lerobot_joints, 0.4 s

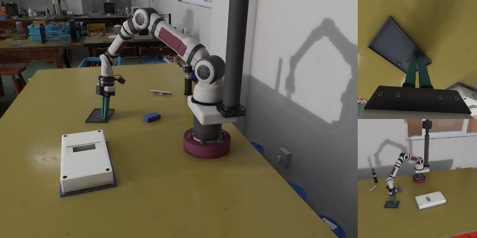R joints 48 56 79 1 51 -103, 359 -339 776, 15 9 -98, -51 86 0, 6. Camera 314 918 1303, -20 -89 -41, -97 22 0
{"j1.pos": 48.1, "j2.pos": 56.0, "j3.pos": 79.2, "j4.pos": 1.1, "j5.pos": 51.0, "j6.pos": -102.7, "grip.pos": 8}

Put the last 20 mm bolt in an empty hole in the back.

{"j1.pos": 46.8, "j2.pos": 50.8, "j3.pos": 82.8, "j4.pos": -0.5, "j5.pos": 51.4, "j6.pos": -101.6, "grip.pos": 0}
